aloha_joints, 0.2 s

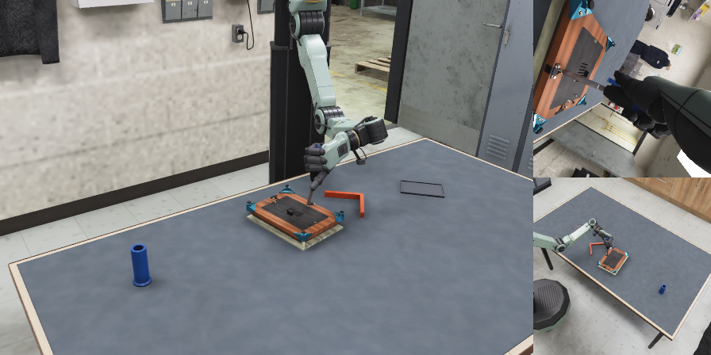R joints -15 36 75 -76 -90 -16, 709 -91 185, -30 -92 -24, 95 -30 -7, 0, tips 81 114 94, 28 39 88, 7 36 72, -16 35 61. Torso joints 537. Base. Camera 2132 -265 836, -90 5 -44, 5 100 1
[-0.255, 0.622, 1.303, -1.323, -1.567, -0.276, 0.00, 0.081, 0.114, 0.094, 0.028, 0.039, 0.088, 0.007, 0.036, 0.072, -0.016, 0.035, 0.061, 0.537, 0.000, 0.000, 0.000]

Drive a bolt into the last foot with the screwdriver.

[-0.253, 0.619, 1.303, -1.317, -1.566, -0.271, 0.00, 0.079, 0.115, 0.096, 0.028, 0.041, 0.080, 0.007, 0.041, 0.069, -0.016, 0.039, 0.058, 0.537, 0.000, 0.000, 0.000]
